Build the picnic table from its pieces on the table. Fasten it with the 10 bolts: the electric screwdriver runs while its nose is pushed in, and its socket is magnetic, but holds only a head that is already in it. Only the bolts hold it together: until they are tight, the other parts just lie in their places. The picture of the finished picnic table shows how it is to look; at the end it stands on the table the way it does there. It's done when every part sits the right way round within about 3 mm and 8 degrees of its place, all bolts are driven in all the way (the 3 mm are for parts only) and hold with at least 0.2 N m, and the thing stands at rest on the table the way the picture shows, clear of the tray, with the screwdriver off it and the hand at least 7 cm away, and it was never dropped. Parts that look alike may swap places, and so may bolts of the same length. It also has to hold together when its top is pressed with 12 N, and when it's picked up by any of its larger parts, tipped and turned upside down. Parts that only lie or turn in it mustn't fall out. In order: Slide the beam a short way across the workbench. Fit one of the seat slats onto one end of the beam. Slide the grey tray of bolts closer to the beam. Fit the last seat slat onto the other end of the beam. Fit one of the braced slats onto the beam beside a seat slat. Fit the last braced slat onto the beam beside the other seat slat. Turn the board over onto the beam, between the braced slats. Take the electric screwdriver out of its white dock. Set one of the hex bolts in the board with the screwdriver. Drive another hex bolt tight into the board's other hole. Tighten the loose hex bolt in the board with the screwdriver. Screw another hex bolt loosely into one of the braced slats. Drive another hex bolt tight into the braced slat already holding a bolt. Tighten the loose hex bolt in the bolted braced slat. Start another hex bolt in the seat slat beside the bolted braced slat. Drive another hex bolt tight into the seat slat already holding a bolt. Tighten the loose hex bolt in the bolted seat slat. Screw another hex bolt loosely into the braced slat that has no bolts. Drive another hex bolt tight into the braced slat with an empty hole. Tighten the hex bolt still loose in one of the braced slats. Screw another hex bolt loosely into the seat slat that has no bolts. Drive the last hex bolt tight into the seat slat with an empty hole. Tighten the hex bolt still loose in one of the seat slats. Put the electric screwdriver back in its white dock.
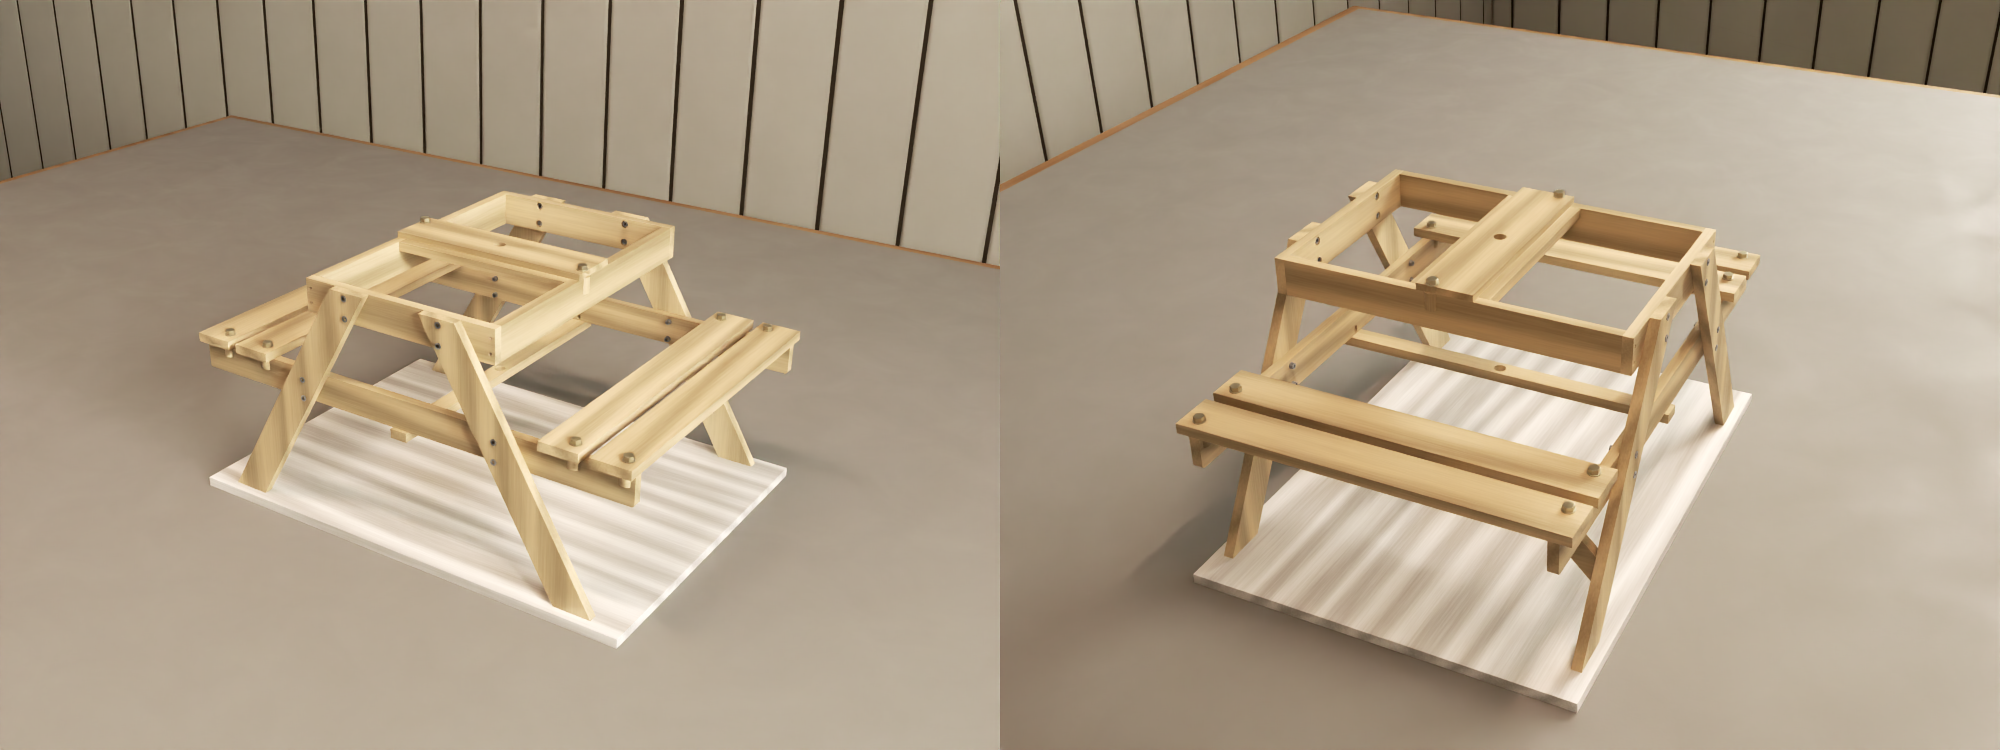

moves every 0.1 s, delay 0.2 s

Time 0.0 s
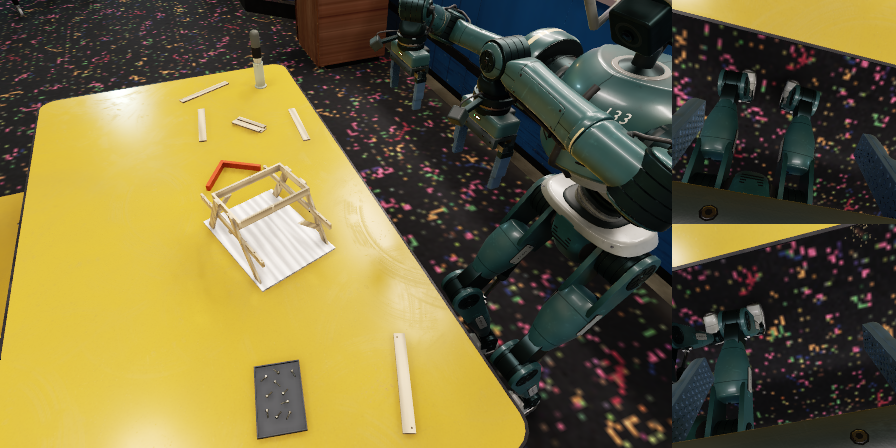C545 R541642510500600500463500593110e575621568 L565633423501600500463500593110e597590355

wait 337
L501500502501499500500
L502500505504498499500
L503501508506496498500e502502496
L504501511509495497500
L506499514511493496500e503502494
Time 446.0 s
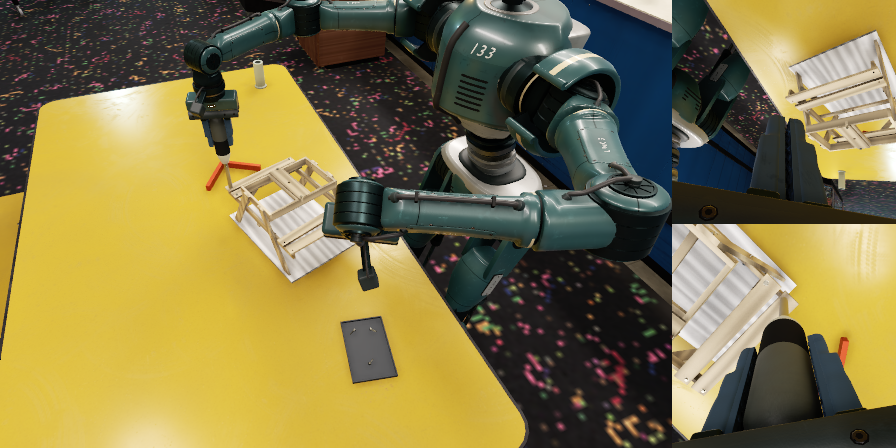C545 R427657479500600500401500488035e478602535 L510637383510581558401500516001e579590343

R499502500
hold
R499502500
hold
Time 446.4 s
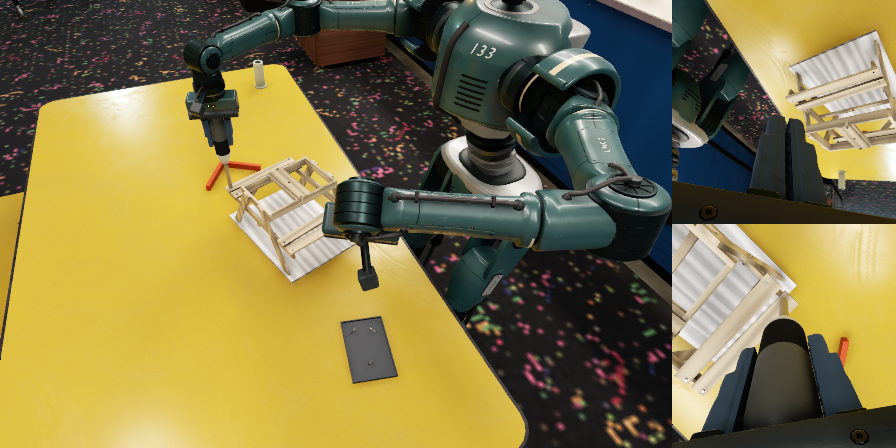C545 R427657480500600500401500488035e478602535 L510637383510581558401500516001e579590343

hold
hold
hold
hold
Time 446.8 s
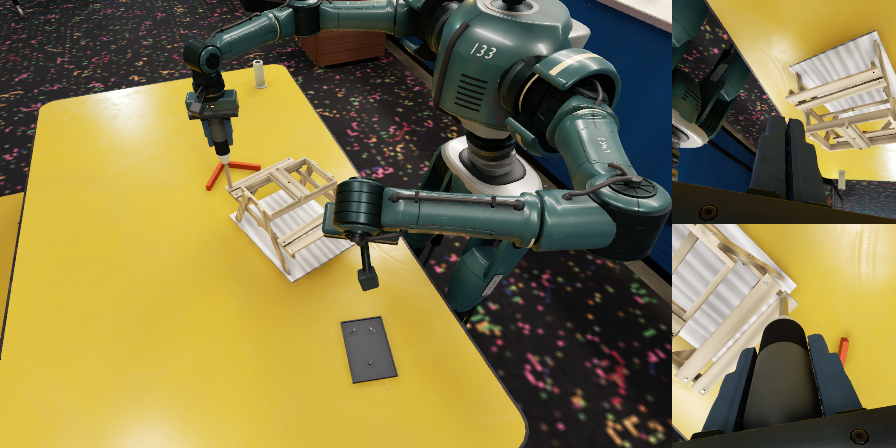C545 R427657480500600500401500488035e478602535 L510637383510581558401500516001e579590343

hold
hold
hold
hold
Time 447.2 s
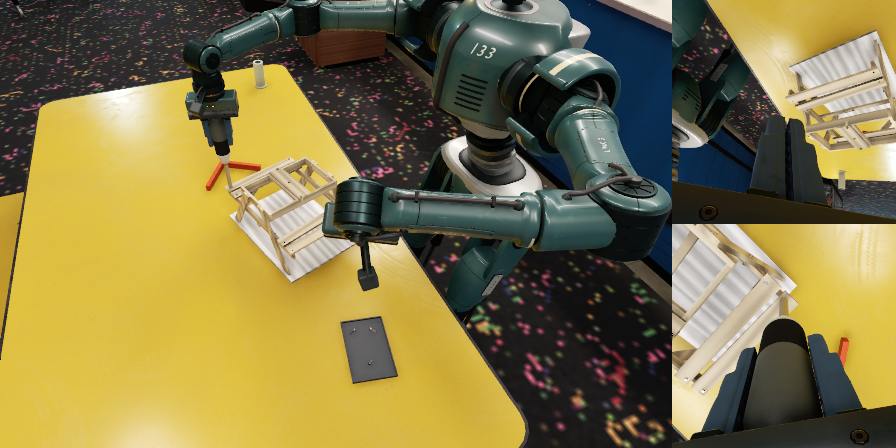C545 R427657480500600500401500488035e478602535 L510637383510581558401500516001e579590343

hold
R499503499
R499504499
hold
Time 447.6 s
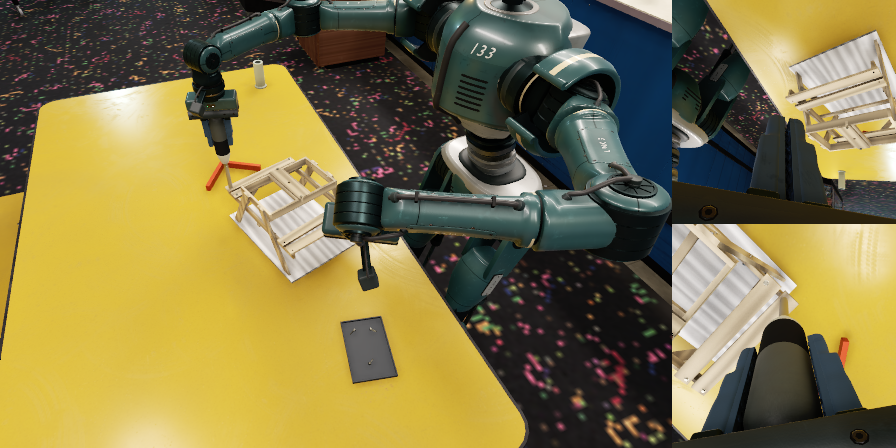C545 R427657480500600500401500488035e478602535 L510637383510581558401500516001e579590343

hold
hold
hold
hold
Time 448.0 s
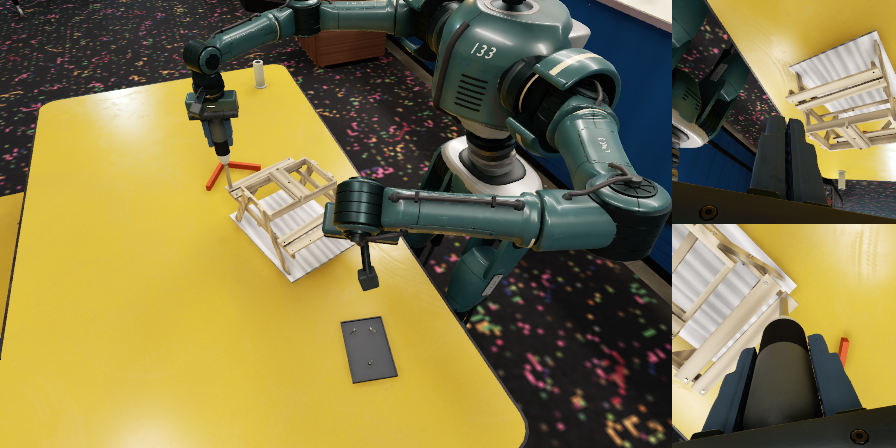C545 R427658479500600500401500488035e478602535 L510637383509581558401500516001e579590343

R499504499
hold
hold
R500503500
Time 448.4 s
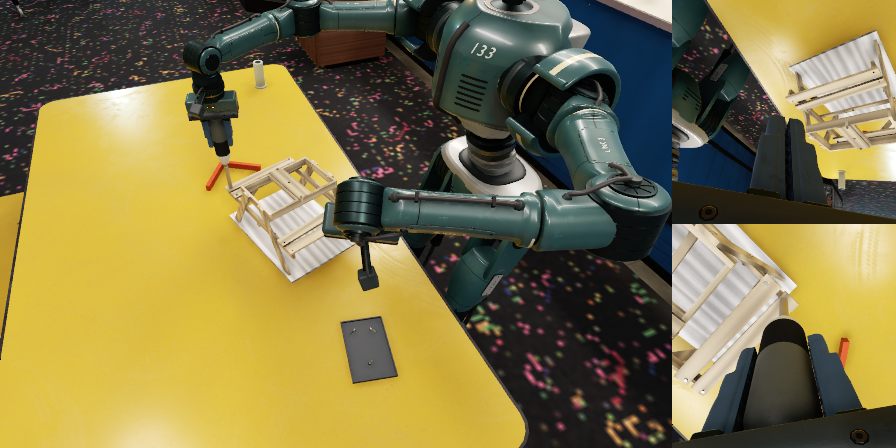C545 R427658479500600500401501488035e478603535 L510637383509581558401500516001e579590343

hold
R499504500
hold
hold
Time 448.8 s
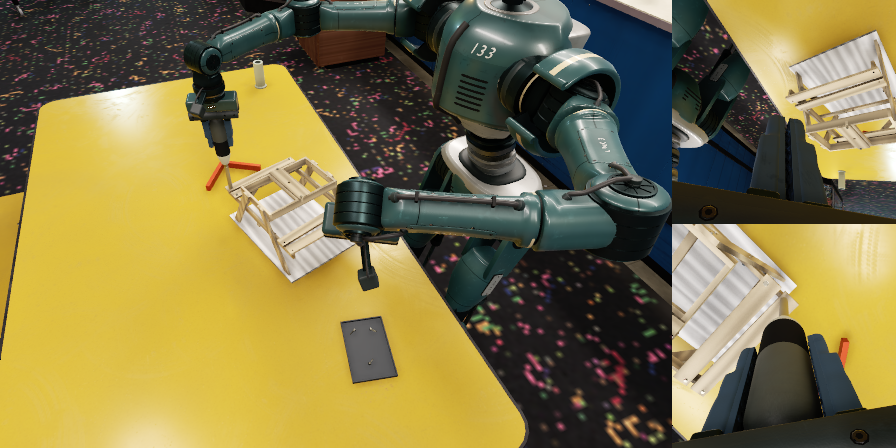C545 R427658480500600500401500488035e478603535 L510637383510581558401500516001e579590343

hold
hold
hold
hold
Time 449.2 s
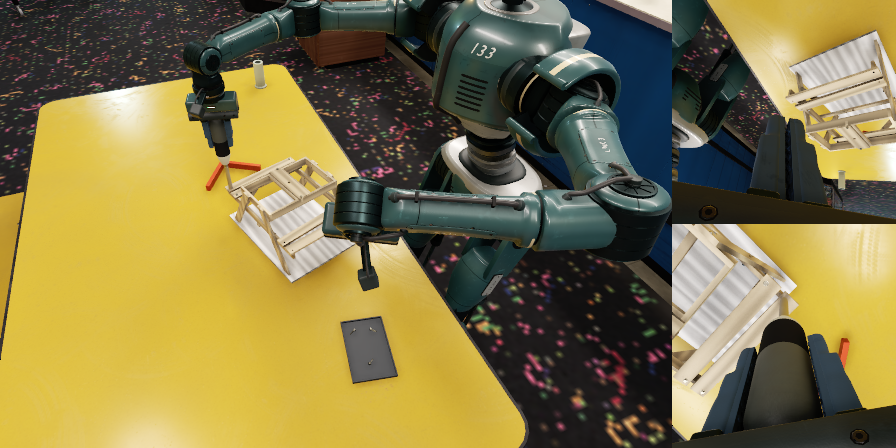C545 R427658480500600500401500488035e478603535 L510637383509581558401500516001e579590343

hold
hold
hold
hold
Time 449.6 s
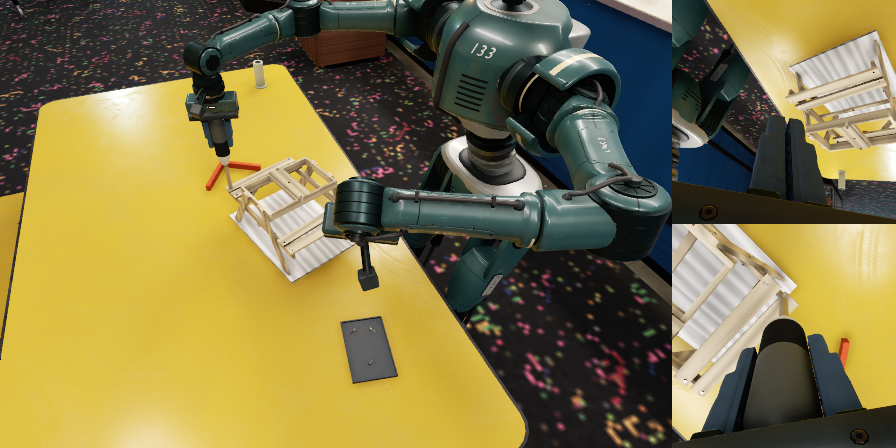C545 R427658480500600500401500488035e478603535 L510637383510581558401500516001e579590343

R500504500
hold
hold
hold
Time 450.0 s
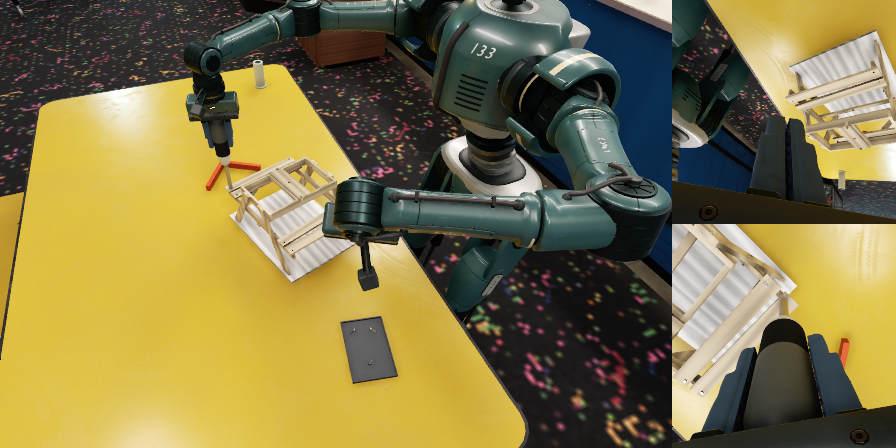C545 R427658480500600500401500488035e478603535 L510637383510581558401500516001e579590343

hold
R499504500
hold
hold
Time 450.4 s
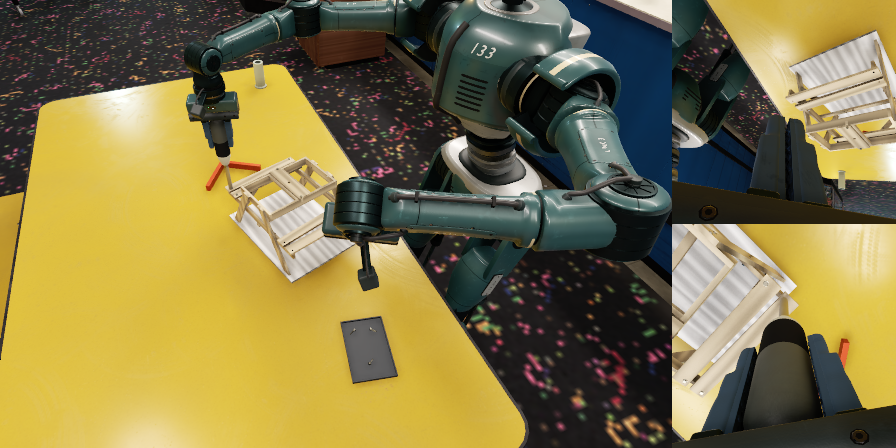C545 R427658480500600500401500488035e478603535 L510637383509581558401500516001e579590343

hold
hold
hold
hold
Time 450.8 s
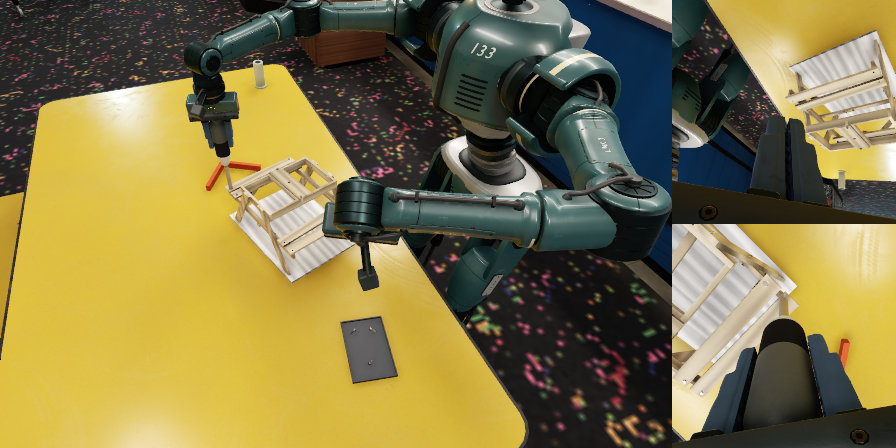C545 R427659480500600500401500488035e478603535 L510637383509581558401500516001e579590343

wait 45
R500502500
R500498500
R499498503497500500500
R498500509493500499500
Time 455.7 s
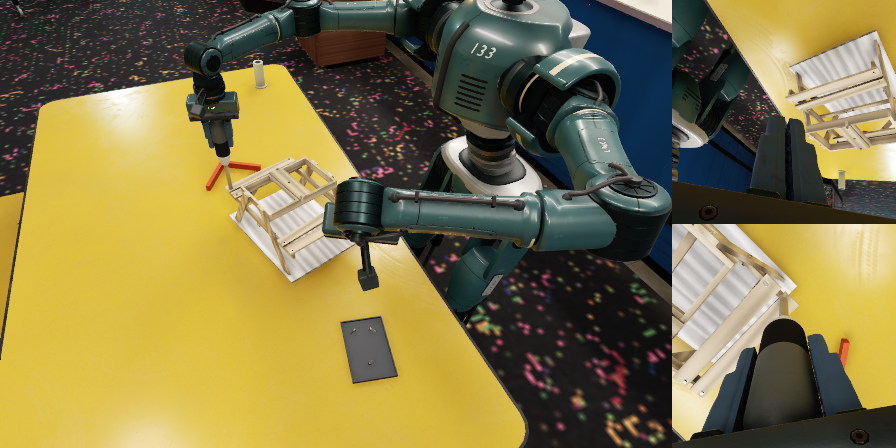C545 R427658480500600500401500488035e478603535 L510637383510581558401500516001e579590343

R498501514489501498500
R497502516486501498500
R497503518485500497500e508506527
R496505518485500497500
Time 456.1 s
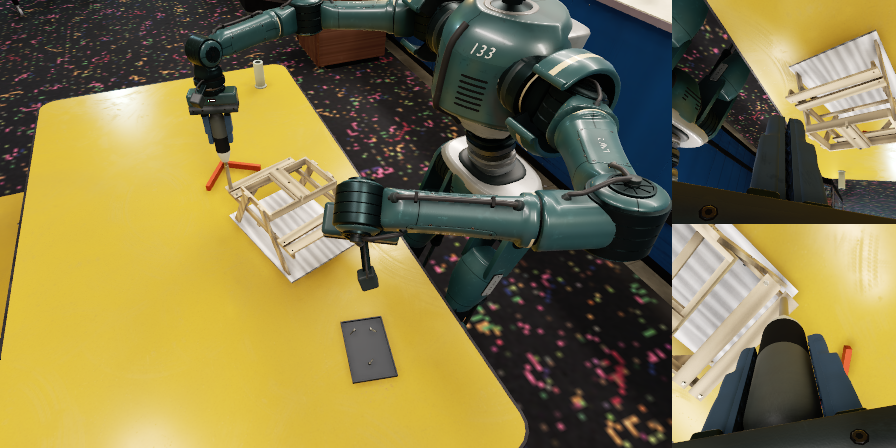C545 R426658485503599484401501488035e480605545 L510637383510581558401500516001e579590343

R497506516486500497500
R498506513489500498500
R499504508493500499500
R499501504
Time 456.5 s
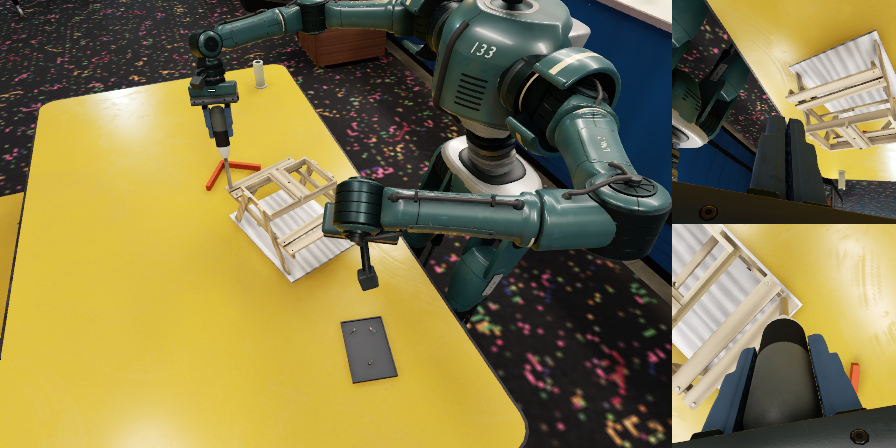C545 R425660492507594466401503488035e483608553 L510637383510581558401500516001e579589343

R499497502
R499492503
R501484504500502500500
R505478503499504499500
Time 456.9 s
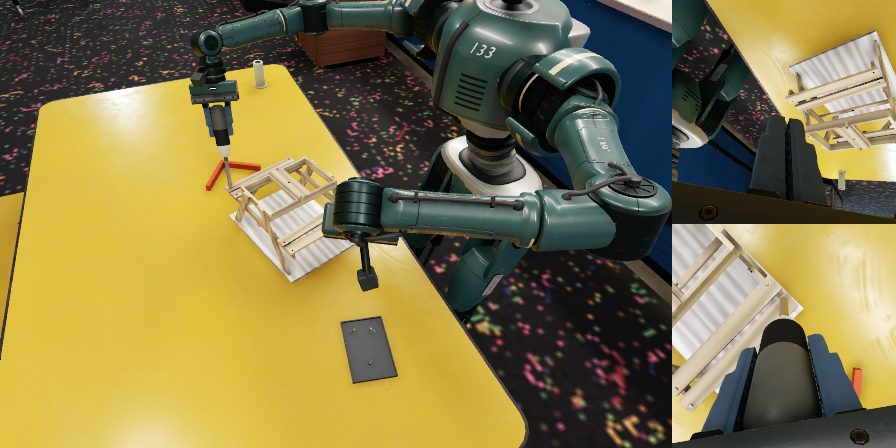C545 R424660494507592462401503488035e484609555 L509637383510581558401501516001e579589343

R515475496498509497500
R525473486496515495500
R531471480495518494500e510490520
R534471478495519493500
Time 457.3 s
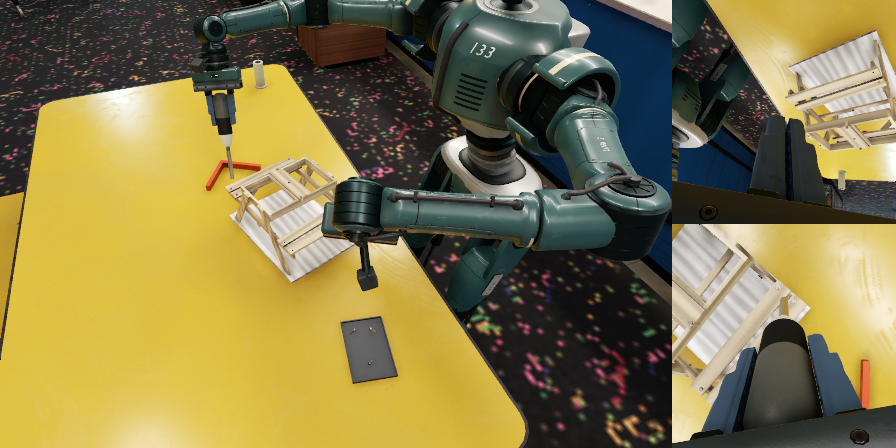C545 R429651493506591459400506498035e486607559 L509637383510581558401501516001e579589343

R535472477495520493500
R536473477495520493500
R536473478494519492500
R537473479494518491500
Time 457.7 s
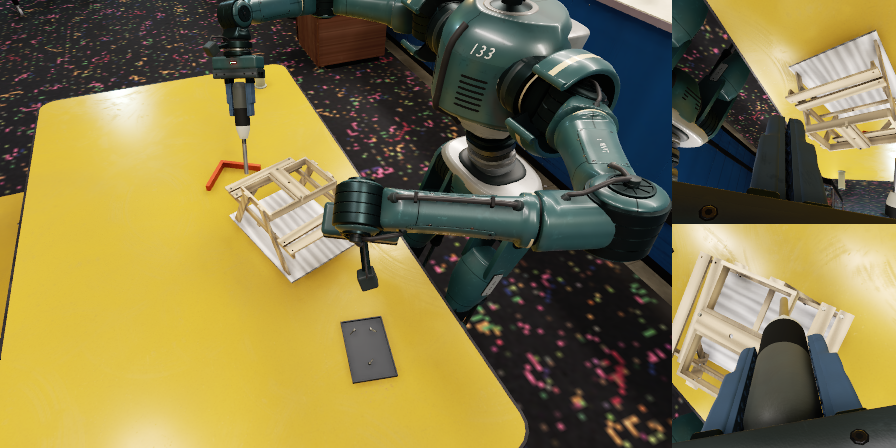C545 R443639484501588452405516527035e490603567 L509637383510581558401500516001e579590343

R536473479494518491500 L497501506
R535473479494519491500 L492501515
R535474478493519490500e501490502 L486501526
R535474478493518490500 L481501536
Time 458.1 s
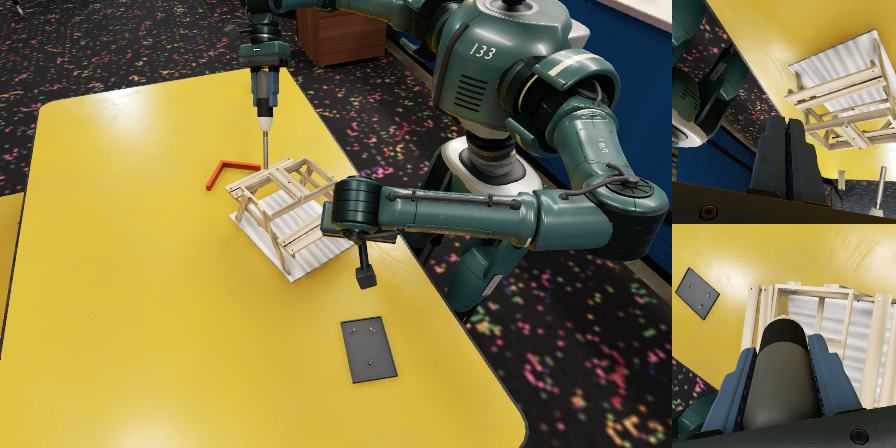C545 R460628475497584445419530550035e493600571 L509637385510581558401500516001e579590343

R536475478493517489500 L479501541
R535476477492517489500 L478501541
R535475476492517489500 L478500541
R534475477493517489500e493485488 L479502541
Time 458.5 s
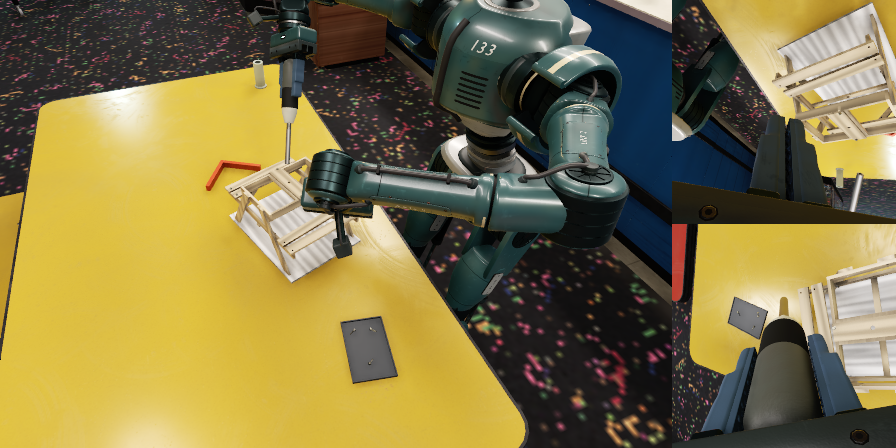C545 R475618466494579438440547565035e492596570 L500638400510581558401501516001e569588346

R531477480493515490500 L483500537e474497516
R526480483494513491500 L488494532
R521484487495510493500 L493490524
R515490490496507494500 L498492515
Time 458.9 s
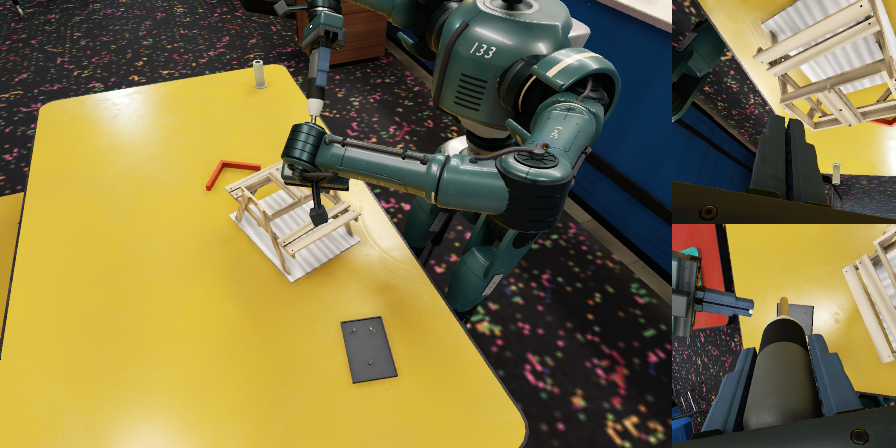C545 R491607456489573432467562571035e489589564 L491637418510581558401501516001e554587354

R508493493 L500494507
R503497498499501499500
R501499500
hold
